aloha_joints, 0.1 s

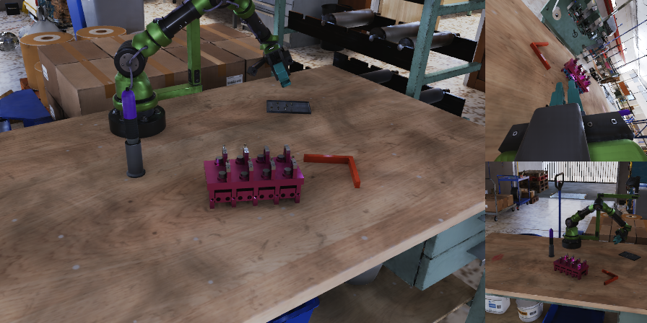R joints -60 49 35 95 -139 141 27, 233 375 157, 89 -38 -24, 3 -49 87, 11. Camera 1270 -463 631, -72 49 -49, 55 84 2
[-1.047, 0.858, 0.615, 1.657, -2.423, 2.464, 0.469, 0.12]

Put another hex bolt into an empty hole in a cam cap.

[-1.051, 0.936, 0.710, 1.593, -2.433, 2.479, 0.702, 0.12]
